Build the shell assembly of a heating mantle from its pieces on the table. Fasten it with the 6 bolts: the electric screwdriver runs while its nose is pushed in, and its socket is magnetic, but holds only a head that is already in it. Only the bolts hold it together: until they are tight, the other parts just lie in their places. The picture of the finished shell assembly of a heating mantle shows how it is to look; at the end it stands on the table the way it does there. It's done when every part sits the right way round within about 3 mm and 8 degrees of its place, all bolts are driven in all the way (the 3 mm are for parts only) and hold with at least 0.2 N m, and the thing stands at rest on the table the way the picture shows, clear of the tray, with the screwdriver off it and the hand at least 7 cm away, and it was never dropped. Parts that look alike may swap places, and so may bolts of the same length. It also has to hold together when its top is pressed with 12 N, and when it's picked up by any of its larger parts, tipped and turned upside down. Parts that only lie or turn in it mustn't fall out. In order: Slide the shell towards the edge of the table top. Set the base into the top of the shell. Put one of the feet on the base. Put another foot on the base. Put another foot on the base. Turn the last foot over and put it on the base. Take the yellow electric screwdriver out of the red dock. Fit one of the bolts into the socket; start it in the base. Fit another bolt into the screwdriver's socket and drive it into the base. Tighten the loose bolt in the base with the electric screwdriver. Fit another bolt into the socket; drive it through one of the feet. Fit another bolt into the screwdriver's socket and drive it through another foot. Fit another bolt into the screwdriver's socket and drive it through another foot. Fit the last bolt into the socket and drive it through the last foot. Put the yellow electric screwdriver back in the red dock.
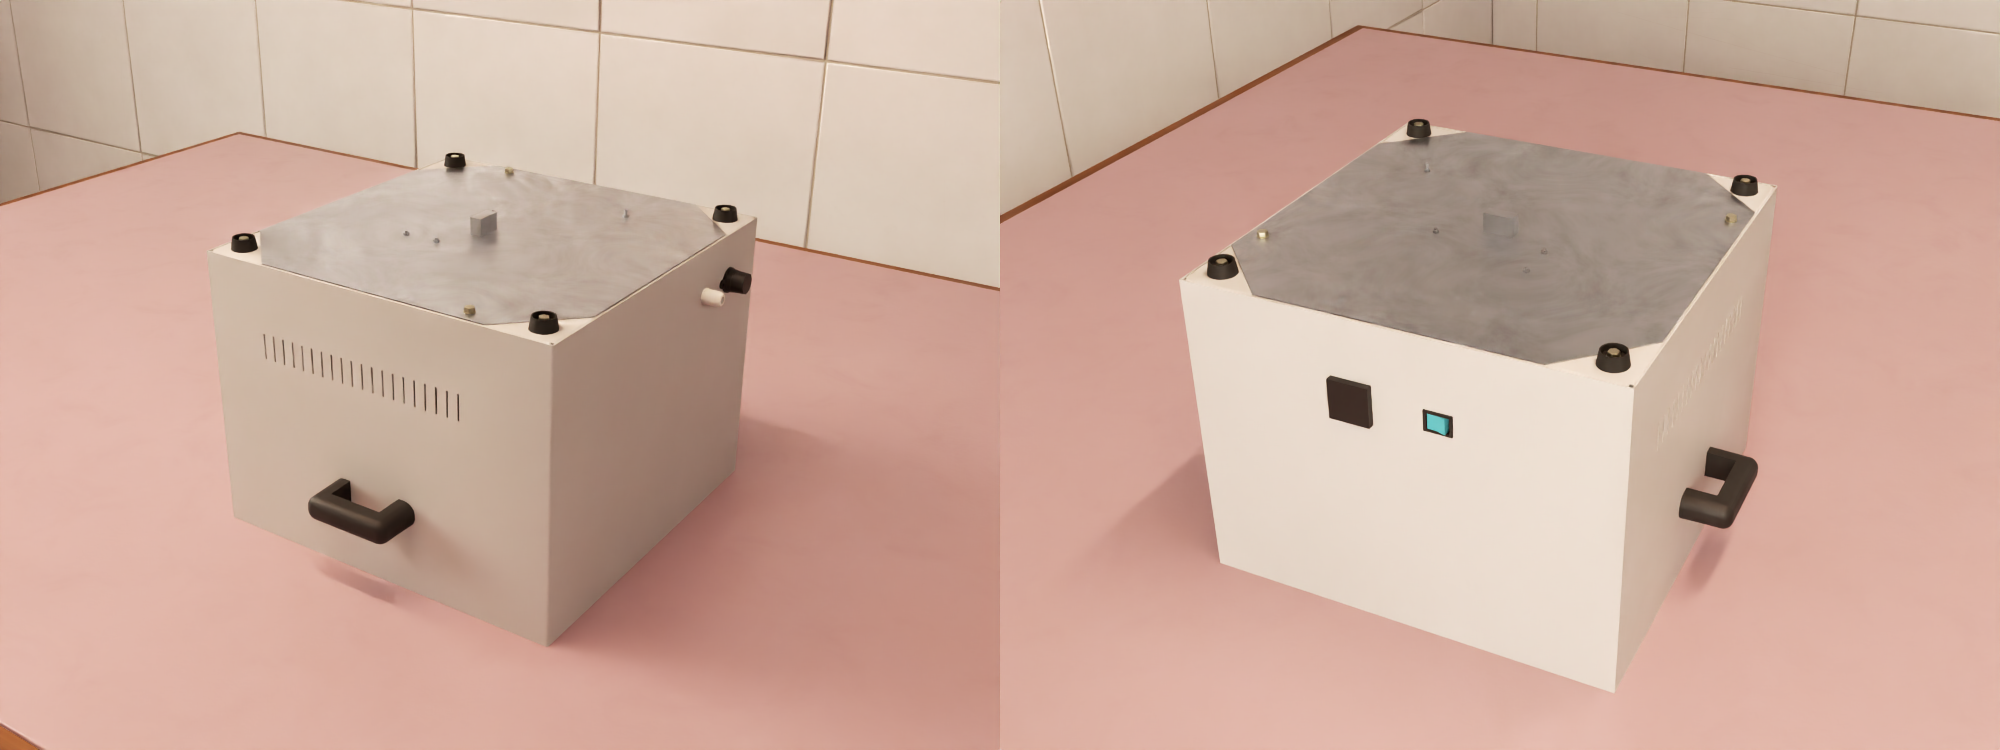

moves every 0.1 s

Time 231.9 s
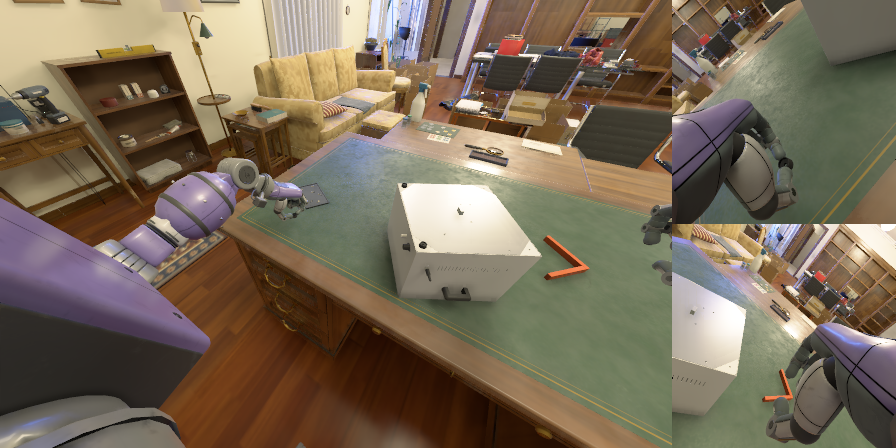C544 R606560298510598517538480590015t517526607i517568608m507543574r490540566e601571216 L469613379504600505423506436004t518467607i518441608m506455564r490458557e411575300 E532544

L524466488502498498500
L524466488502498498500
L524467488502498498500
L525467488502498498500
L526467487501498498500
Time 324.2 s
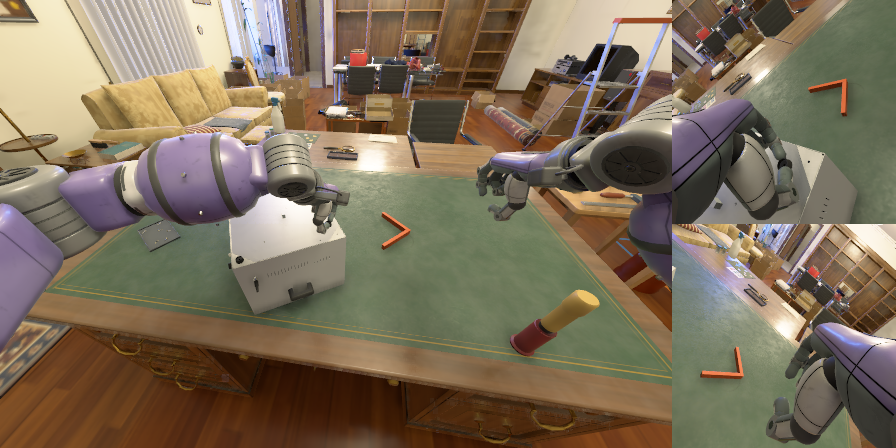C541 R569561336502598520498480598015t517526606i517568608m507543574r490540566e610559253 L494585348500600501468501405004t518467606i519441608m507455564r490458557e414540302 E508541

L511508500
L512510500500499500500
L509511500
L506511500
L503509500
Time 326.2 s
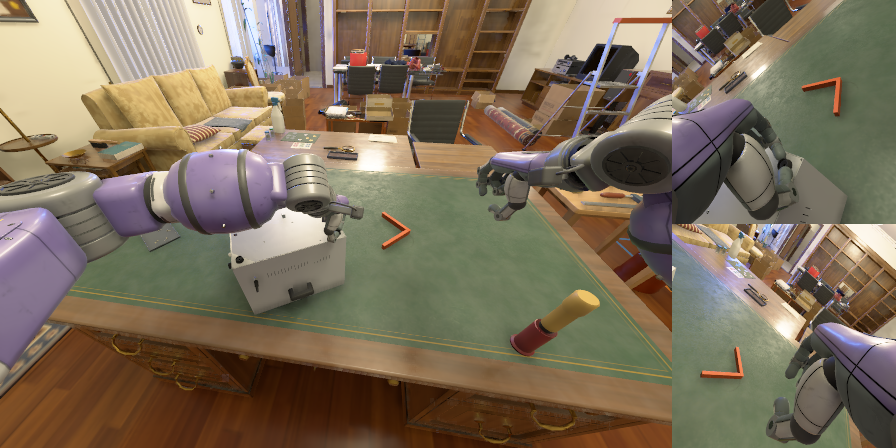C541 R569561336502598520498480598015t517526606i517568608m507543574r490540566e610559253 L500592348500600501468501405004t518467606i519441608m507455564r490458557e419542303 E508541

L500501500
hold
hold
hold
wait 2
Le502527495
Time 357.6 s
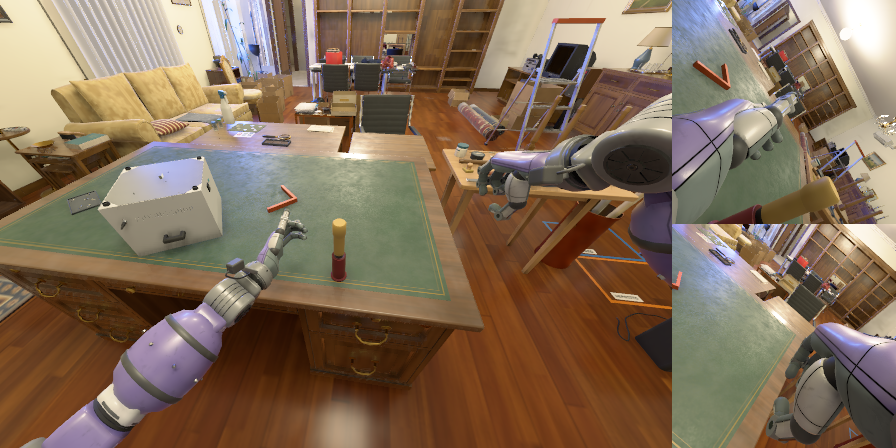C541 R569561336502598520498480598015t517526606i517568608m507543574r490540566e610559253 L484595350593496537537491407000t565404580i523420605m504416611r487422606e411598246 E508541

L506504502
L513509504
L520512506499500499500
L525514507
L528509507
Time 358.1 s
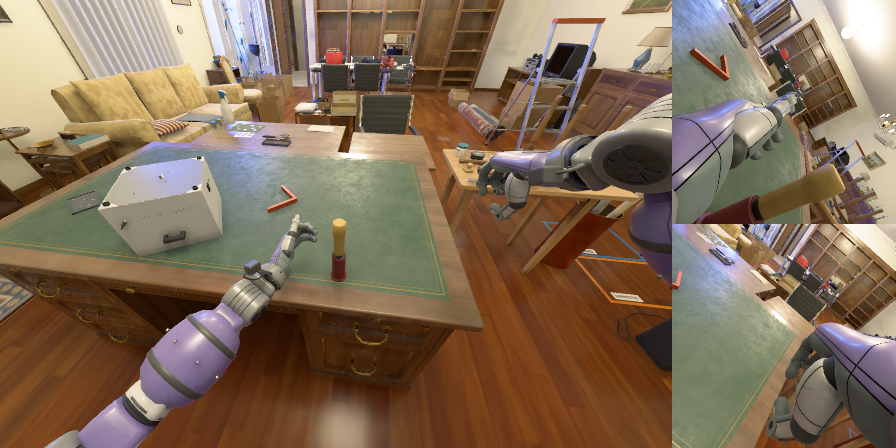C541 R569561336503598520498480598015t517526606i517568608m507543574r490540566e610559253 L491599352593496537536490407000t565404580i523420605m504416611r487422606e418601248 E508541

L531503506
L531498504
L532498500
L531498497
L527498495
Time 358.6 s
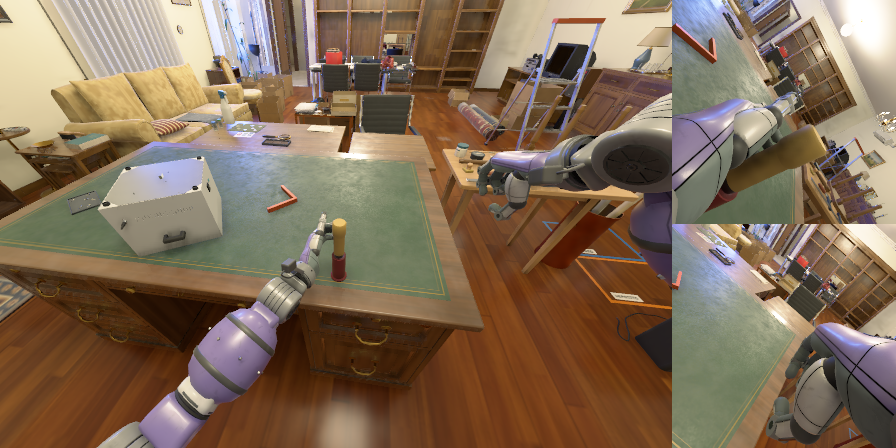C541 R569561336503598520498480598015t517526606i517568608m507543574r490540566e610559253 L507600353593496537536490407000t565404580i523420605m504416611r487422606e433606250 E508541

L519498492e515504496
L511498490
L505499493
hold
hold
Lt500502501
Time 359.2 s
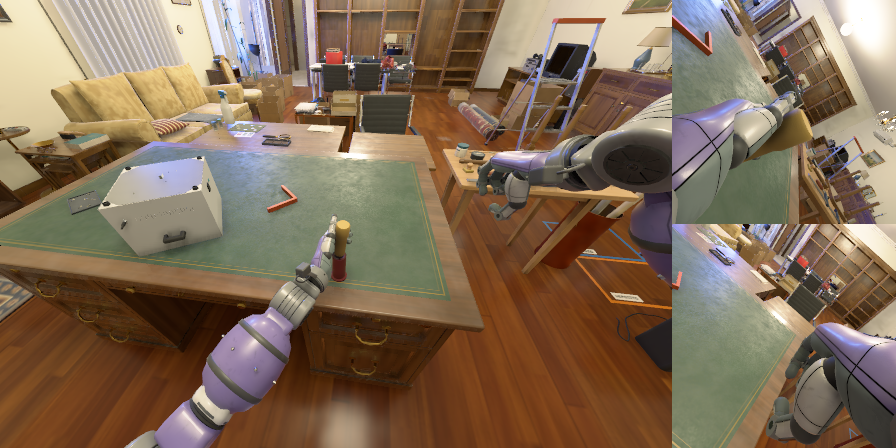C541 R569561336502598520498480598015t517526606i517568608m507543574r490540566e610559253 L513599350593496537536489407000t564403579i523420605m504416611r487422606e437607248 E508541

hold
Lt501503502
hold
Lt501502502
Lt502501501i500512494m500513493r501512493
Li500506496m500507495r500506495
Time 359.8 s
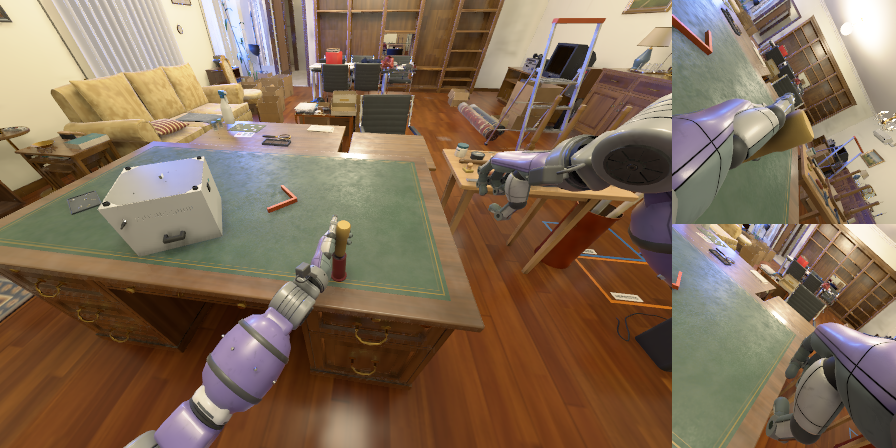C541 R569561336502598520498480598015t517526606i517568608m507543574r490540566e610559253 L513599350593496537536489407000t562403579i523426602m504423608r487428602e437607248 E508541

Li500506496m500506496r500506496
Li500504497m500505497r500504497
hold
Li500505497m500506496r500505497
Li500506496m500506496r500505496
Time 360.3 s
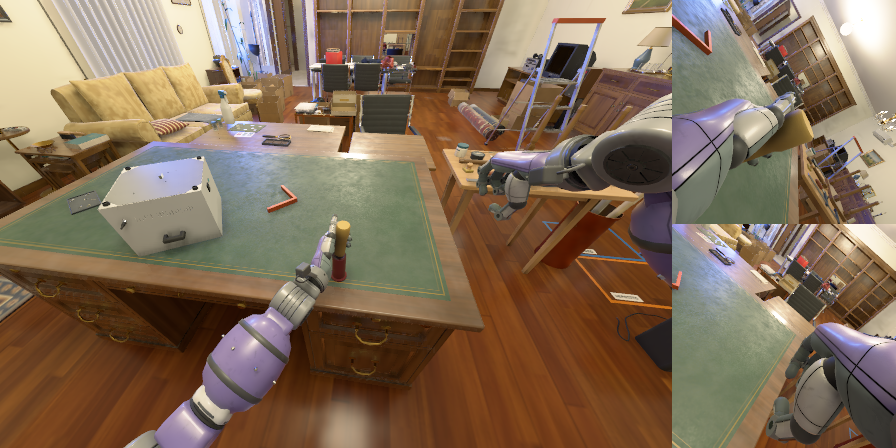C541 R569561336502598520498480598015t517526606i517568608m507543574r490540566e610559253 L513599350593495537536489407000t563403579i523430599m505431602r487434598e437607248 E508541

Lm500506496r500505496
Li499505496m500505496
hold
L500500498i500504497m500503497r501503498
Lm500503497
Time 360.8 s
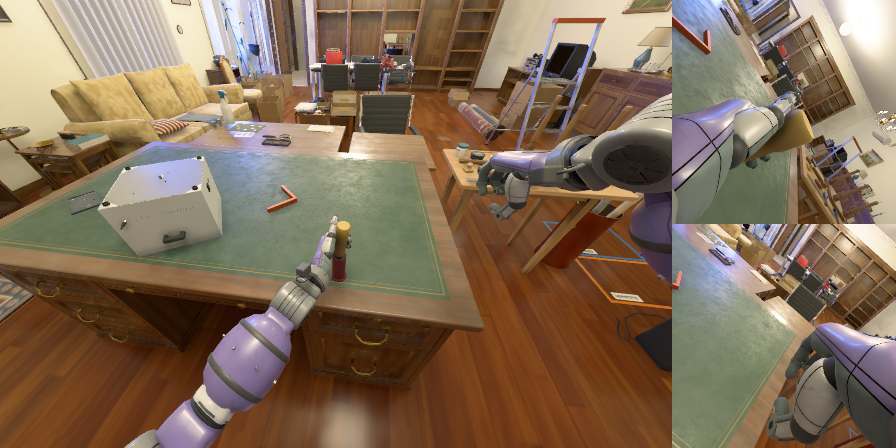C541 R569561336502598520498480598015t517526606i517568608m507543574r490540566e610559253 L513599350593495537536489407000t564404579i523433598m504437598r488438595e437607248 E508541

hold
Li500503497m501503497r500503498
Li499503497
Lm500503497
Li500503497m500503497r500503498
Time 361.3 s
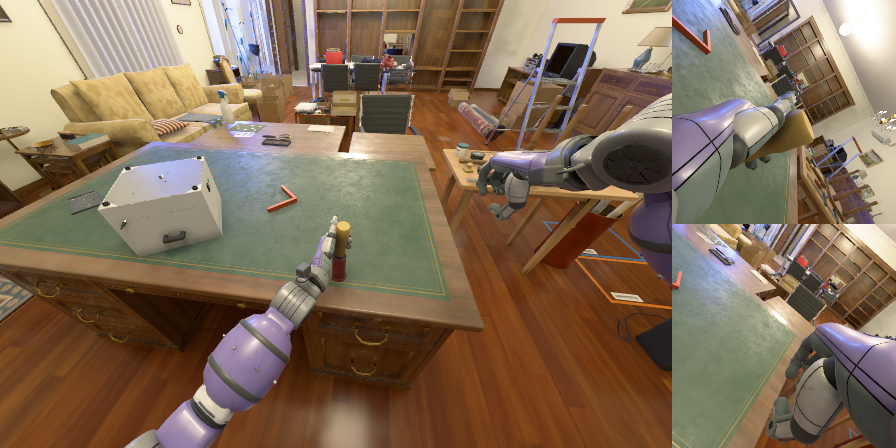C541 R569561336502598520498480598015t517526606i517568608m507543574r490540566e610559253 L513599350593495537536490407000t565404579i522435597m505440596r488440594e437607248 E508541

Li500503497
Li500503497m500503497
Li500503497r500503498
Li500503497m500503497
Li500503497
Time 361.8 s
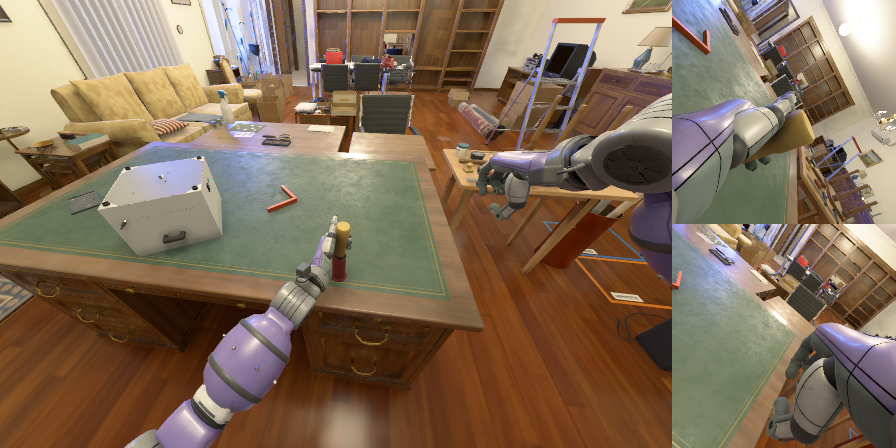C541 R569561336502598520498480598015t517526606i517568608m507543574r490540566e610559253 L513599350593495536536490407000t565404579i522437597m505442595r488442593e437607248 E508541

Li500503497m500503497r500502498
Li500503497r500502498
Li500503497m500503497
Li500503497r500502498
Li500503497m500503497
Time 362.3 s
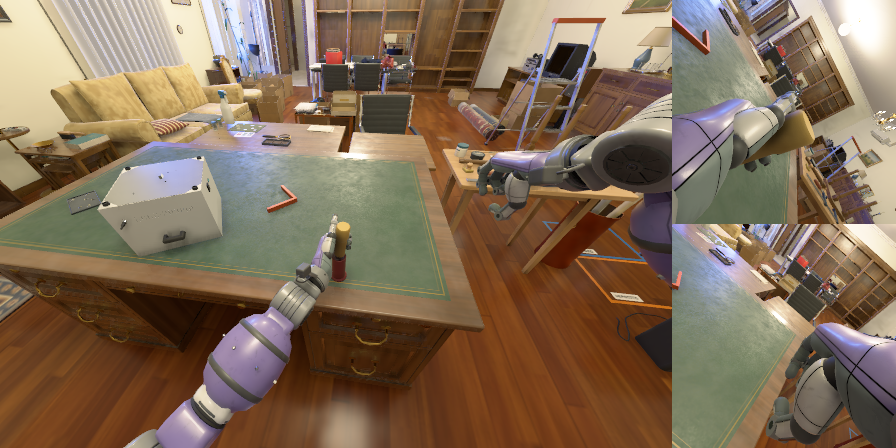C541 R569561336502598520498480598015t517526606i517568608m507543574r490540566e610559253 L513599350593495536536490407000t565404579i523439596m506444595r488443592e437607248 E508541

L499498500i500503497r500502498
L499494503m499503497r500502498
L499489505i499503497r500502498
L498483505m499502497r500502498
L498476505i500503497m500502497r500502497
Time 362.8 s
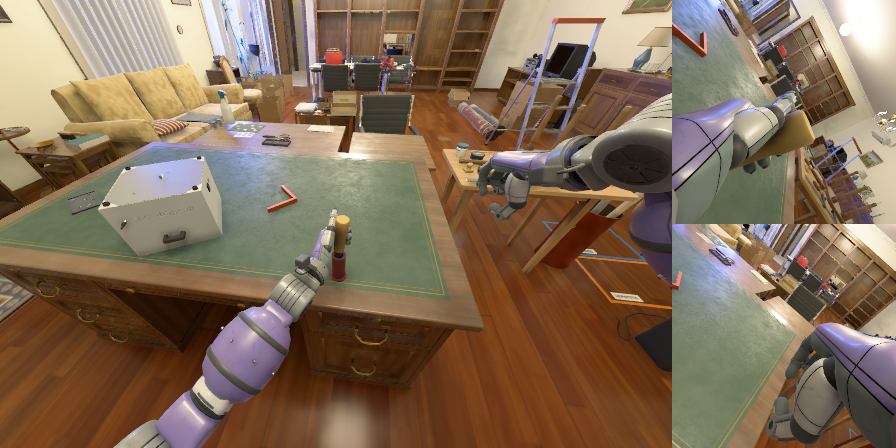C541 R569561336502598520498480598015t517526606i517568608m507543574r490540566e610559253 L513594352593495537536489407000t565404578i522442596m505448593r488446590e437606251 E508541

L498471505m500502497r500502497
L498466505i500503496m500502497r500502497
L498464504m500502496r500502497e492492518
L499459503i499503496m500502496
L499457501m500502496r500502497
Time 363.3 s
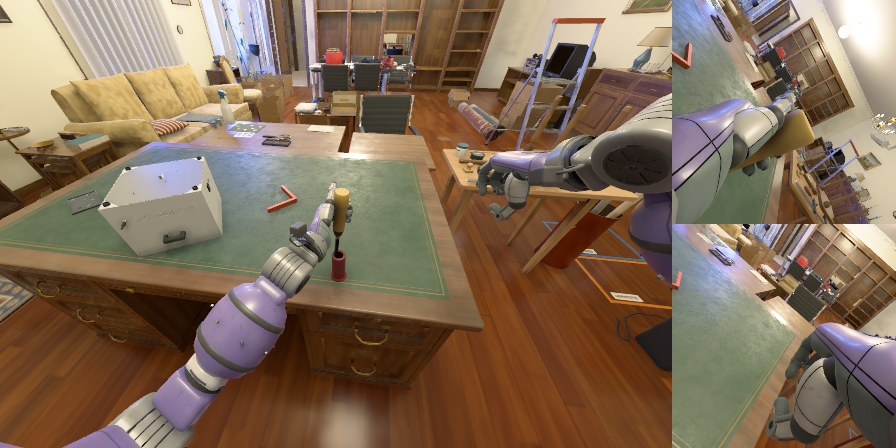C541 R569561336502598520498480598015t517526606i517568608m507543574r490540566e610559253 L513575354593495537537489408000t565404578i522445594m505451590r488449587e435604258 E508541

L499456500i500503497m500502496
L501457500i501503497m500502496r500502497e497489524
L501458500501500502500
L500457500i500503497m500502496r500502497
L500460500i499502496m500502496r500501497
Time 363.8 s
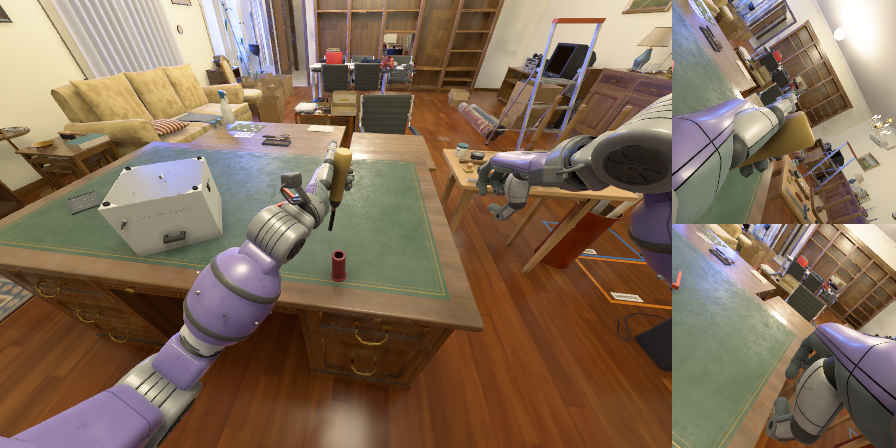C541 R569561336502598520498480598015t517526606i517568608m507543574r490540566e610559253 L513553354593496537537490408000t565404579i522449593m505454587r488452584e434598270 E508541

L500463500i499502496r500501497e501486523
L500465500i500502496m500502496r500501497
L500469500i500502496r500501497
L500477500i500502496m500502496r500501497
L500484500i500502496r500501497
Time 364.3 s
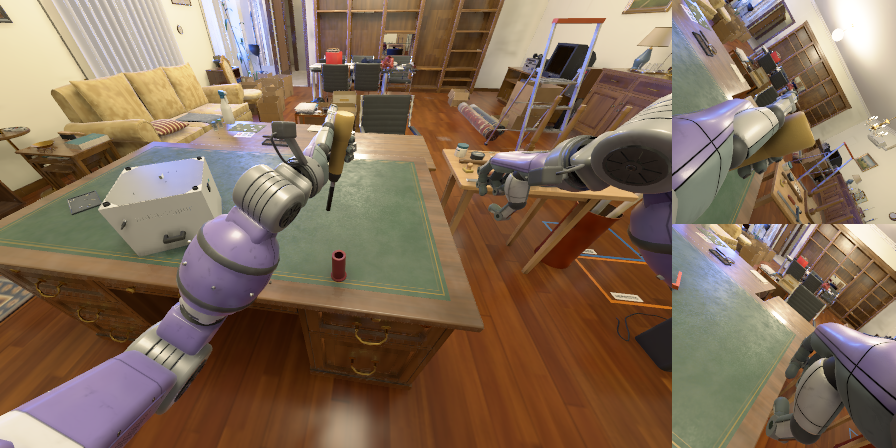C541 R569561336502598520498480598015t517526606i517568608m507543574r490540566e610559253 L513538354593496537537490408000t565404579i522451591m505457584r488454581e436592280 E508541

L500491500i500502496m500501496r500501497
Li500502496m500501496r500501497
Li500502496m500501496r500501497
Li500502496m500501496
Li500502496m500501496r500501497
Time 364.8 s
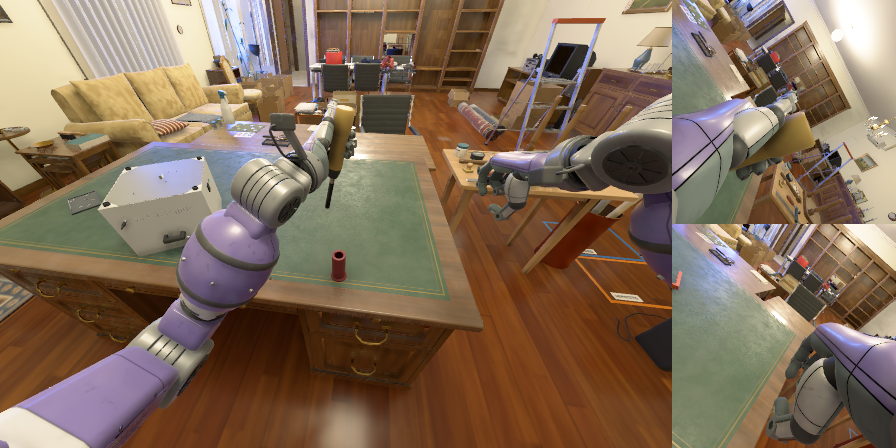C541 R569561336502598520498480598015t517526606i517568608m507543574r490540566e610559253 L513537354593496537537490408000t566404579i521453590m505459582r488457579e437591281 E508541

Li500502496m500501496
Li500502496m500501496r500501497
Li500502496m500501496
L500499501500500499500r500501497
L499499505500500497500i500502496m500501496
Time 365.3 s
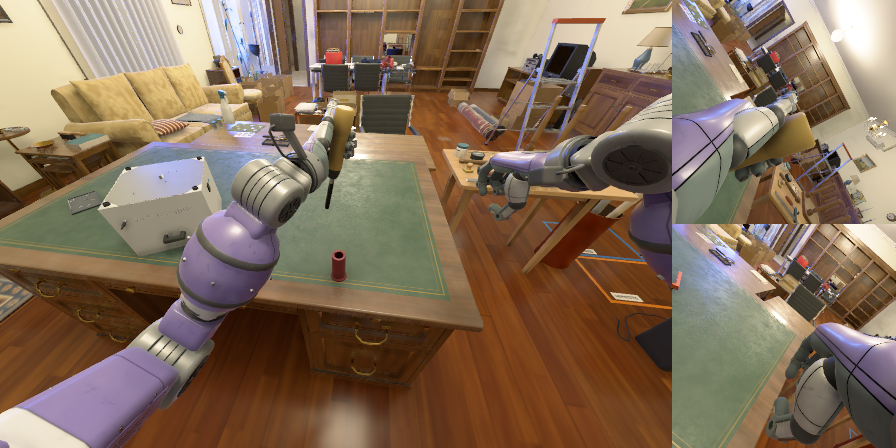C541 R569561336502598520498480598015t517526606i517568608m507543574r490540566e610559253 L513536355593494537537490407000t566405579i521455589m505461581r488459577e437591281 E508541

L499498508500500495500r500501497
L500498510501500493500i500502495m500501496
L501498511502500491500r500501497e507504497
L501499512502500491500i500502495m500501496
L500499512502499492500r500501497
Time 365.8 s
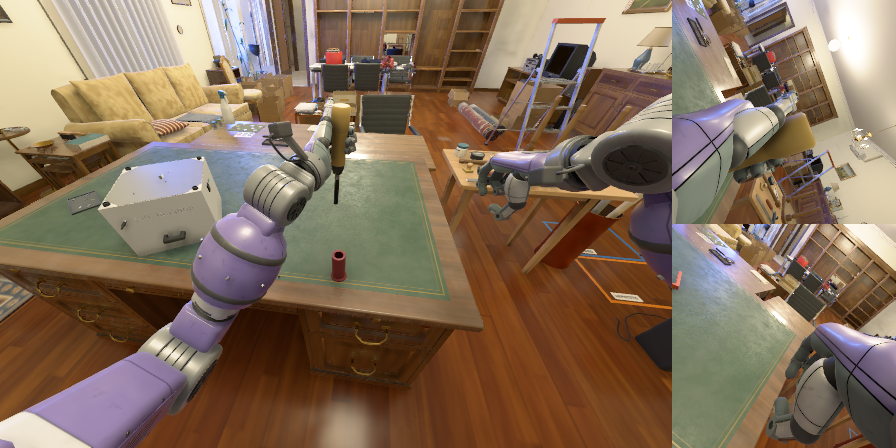C541 R569561336502598520498480598015t517526606i517568608m507543574r490540566e610559253 L513535361591480537535487407000t566405579i521457588m505463579r488461575e440593280 E508541

L499499510501499493500m500501496
L500499507501500495500i500502495m501501496r500501497
hold
Lm500501496r500500497
Li501502495m500500496r500500497
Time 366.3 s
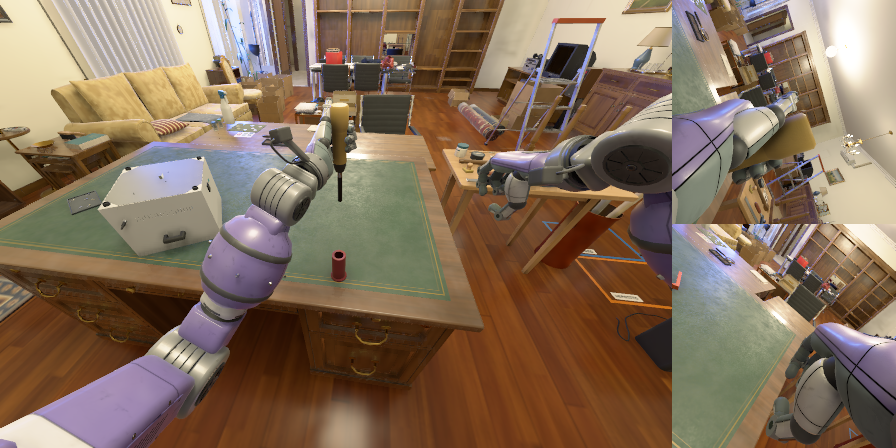C541 R569561336502598520498480598015t517526606i517568608m507543574r490540566e610559253 L512535363589474537534486407000t566405579i521459587m505465577r488462573e443594279 E508541

Lm500500495
Li500501494m500500495r500500497
Li500501494r500500497
Lm500500496
Lm500500496r500500497
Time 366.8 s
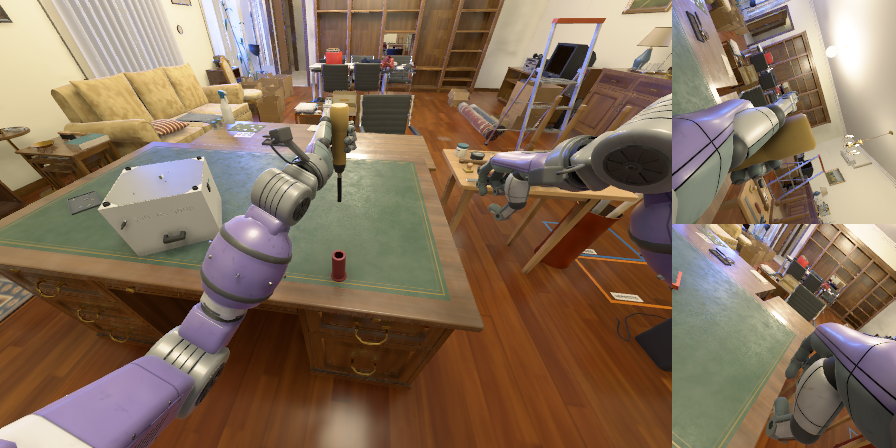C541 R569561336502598520498480598015t517526606i517568608m507543574r490540566e610559253 L512535363589474537534486407000t566405579i521461586m505466576r488463571e443594279 E508541

Li501501494
Lm500500495r500500497
hold
Li500501494r500500497
Lm500500495
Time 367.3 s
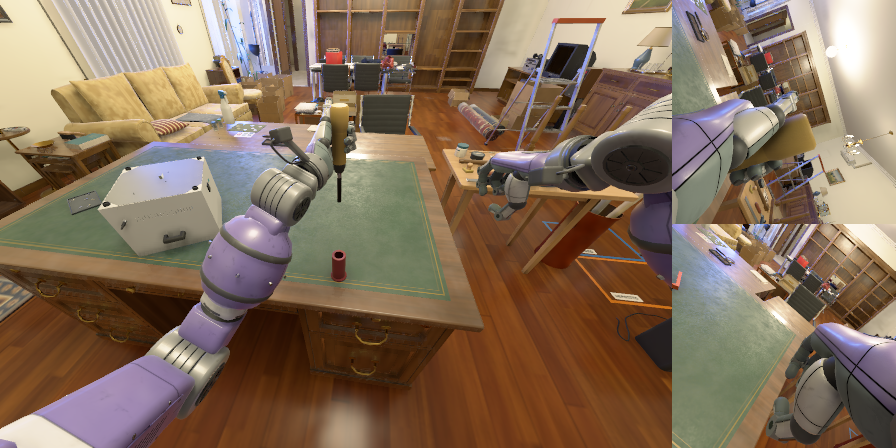C541 R569561336502598520498480598015t517526606i517568608m507543574r490540566e610559253 L513535363589474537534486407000t566405579i521462586m505466574r488464570e443594279 E508541

Lr500500497
Li501501494
Lm501500495r500500497
hold
Li500501494
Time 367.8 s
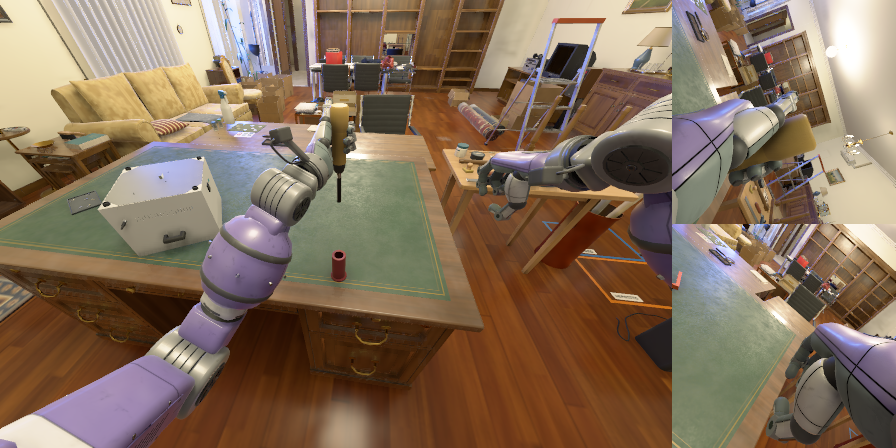C541 R569561336502598520498480598015t517526606i517568608m507543574r490540566e610559253 L512535363589474537534486407000t566405579i521463585m505467573r488465569e443594279 E508541

Lm500500495r500500497
hold
Li501501494
Lm500500495r500500497
hold
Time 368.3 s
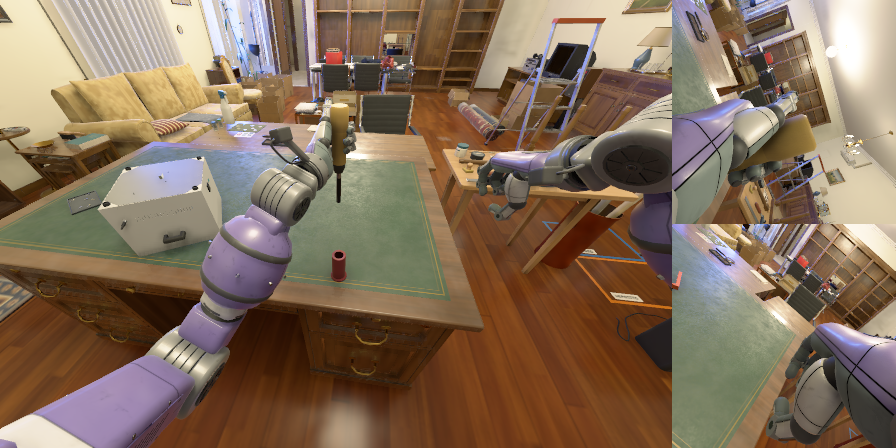C541 R569561336502598520498480598015t517526606i517568608m507543574r490540566e610559253 L512535363589474537534486407000t566405579i521464584m505468572r488466568e443594279 E508541

Li501501493
Lm500500495r500500497
hold
hold
Lm500500495r500500497
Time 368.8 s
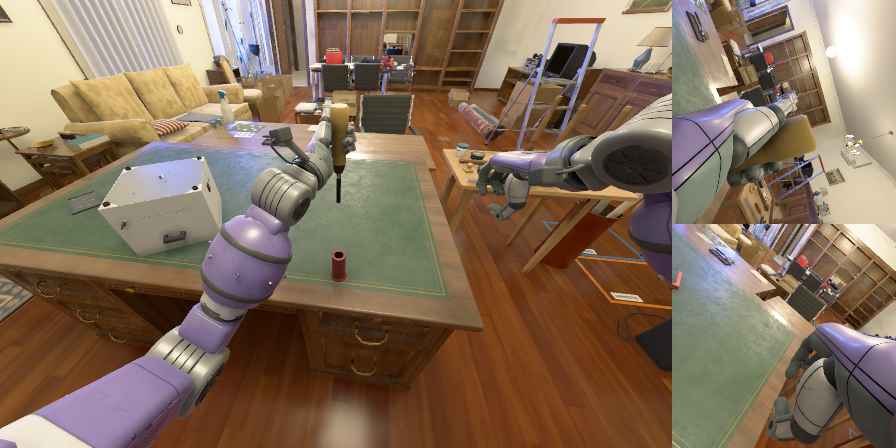C541 R569561336502598520498480598015t517526606i517568608m507543574r490540566e610559253 L512535363589474537534486407000t566405579i521465584m505469571r488467567e443594279 E508541

hold
hold
Lm500499495r500500497
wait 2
Li500500493r500500497
hold
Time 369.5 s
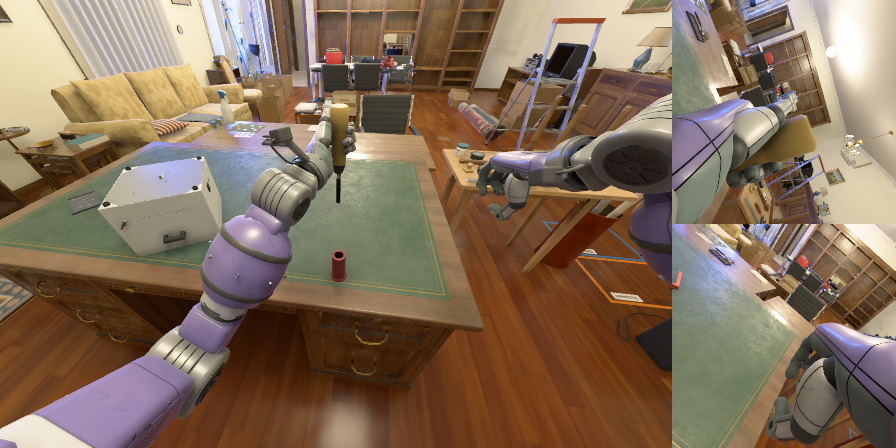C541 R569561336502598520498480598015t517526606i517568608m507543574r490540566e610559253 L512535363589474537534486407000t566405579i520465584m505470571r488467566e443594279 E508541

hold
Li501500493m501499495r500500497
hold
hold
Li501500493m500499495r500499496
hold
hold
Lm500499495r500500497
hold
hold
hold
Li501500493
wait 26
B500501500
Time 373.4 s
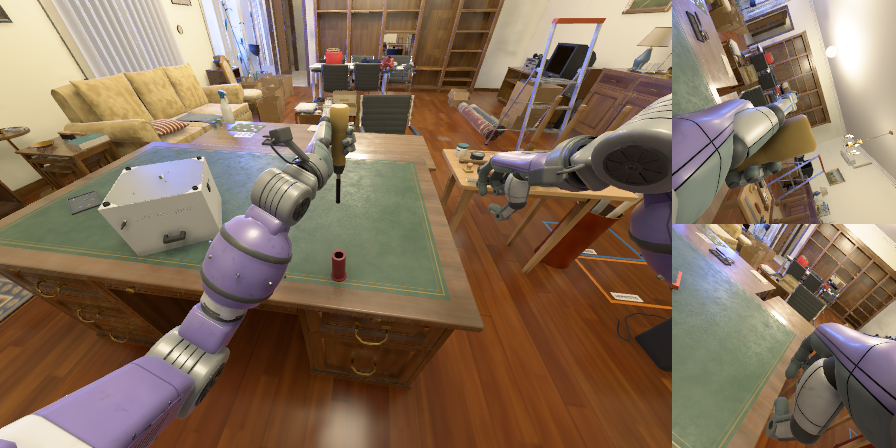C541 R569561336502598520498480598015t517526606i517568608m507543574r490540566e610559253 L512535363589474537534486407000t566405579i521466583m505470570r488468565e443594279 E508541

B500503500
B501505500
B501506500
B501508500
B501510500
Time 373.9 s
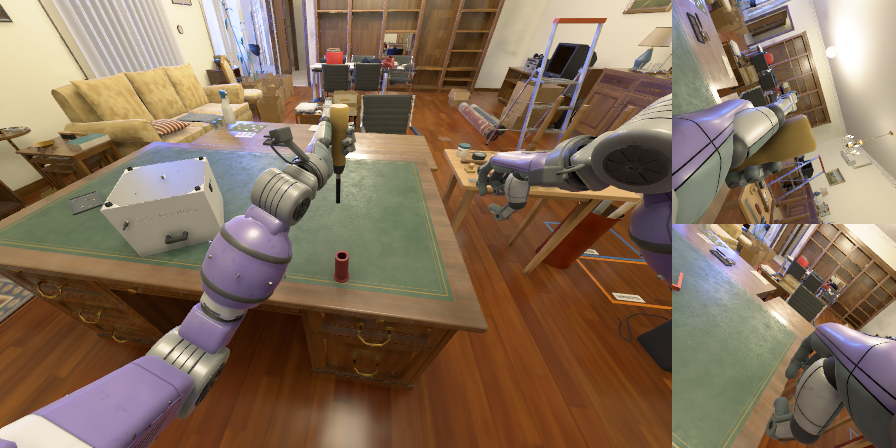C541 R569561336502598520498480598015t517526606i517568608m507543574r490540566e610559253 L512535363589474537534486407000t566405579i521466583m505470570r488468565e443594279 E508541

B502512500
B502513500
B502514500
B503516500
B503518500
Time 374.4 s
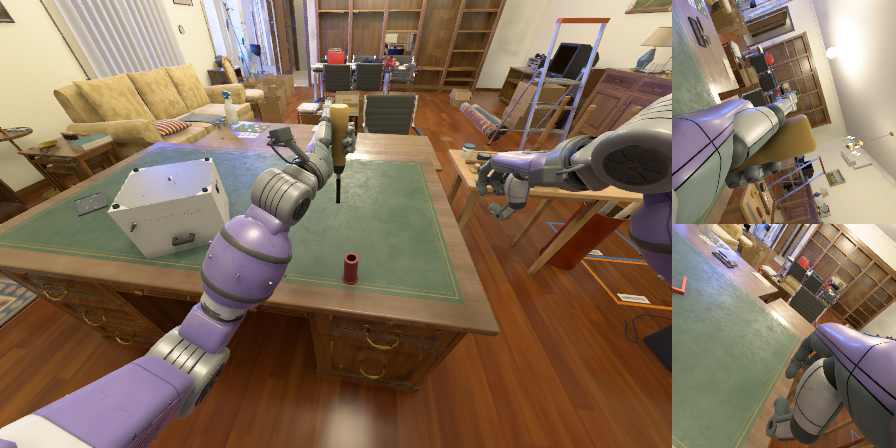C541 R569561336502598521498480598015t517526606i517568608m507543574r490540566e609559253 L512535363589474537534486407000t566405579i521466583m505470570r488468565e443594279 E508541

B503519500
B503521500
B503522500
B503523500
B504525500
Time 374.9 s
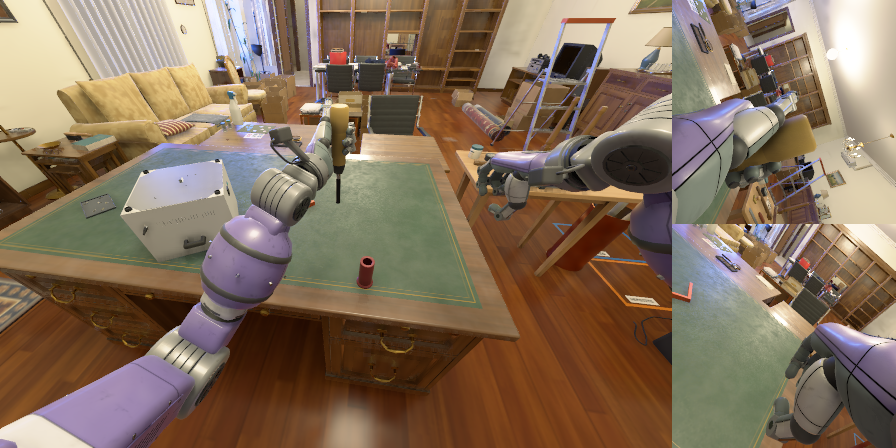C541 R569561336502598520498480598015t517526606i517568608m507543574r490540566e610559253 L512535363589474537534486407000t566405579i521466583m505470570r488468565e443594279 E508541

B504527500
B504528500
B504529500
B505530500
B505532500
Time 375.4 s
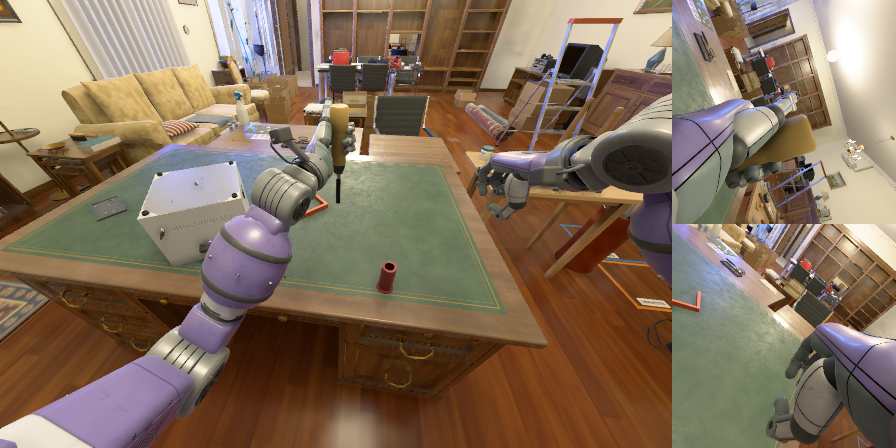C541 R569561336502598521498480598015t517526606i517568608m507543574r490540566e610559253 L512535363589474537534486407000t566405579i521466583m505470570r488468565e443594279 E508541

B505533500
B505533500
B505535500
B505536499
B505537499
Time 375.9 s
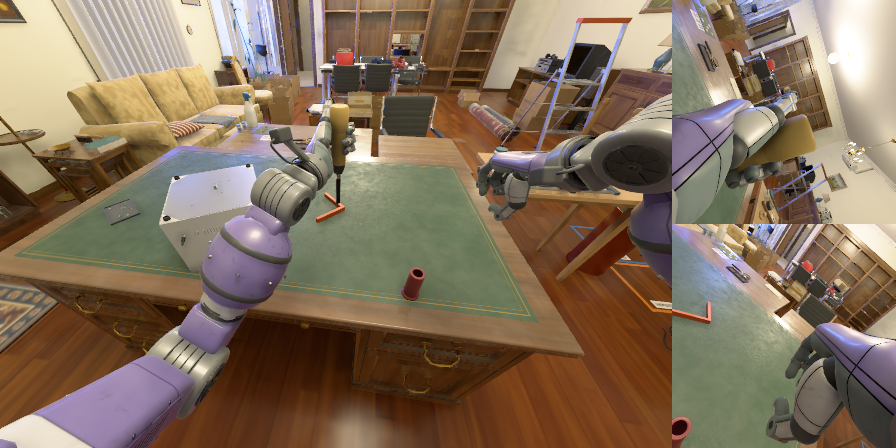C541 R569561336502598520498480598015t517526606i517568608m507543574r490540566e609559253 L512535363589474537534486407000t566405579i521466583m505470570r488468565e443594279 E508541

B506538500
B506538500
B506539500
B505540500
B506540500
